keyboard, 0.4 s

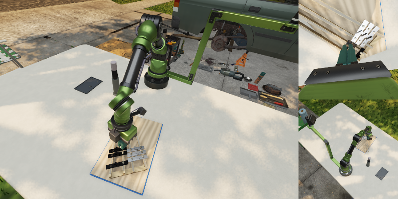R -64 497 256, -4 100 -5, 81 0 -58, 6. Camera 562, 6 69 72, 100 -8 0

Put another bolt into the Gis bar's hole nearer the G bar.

> d5 f9 w7 x6
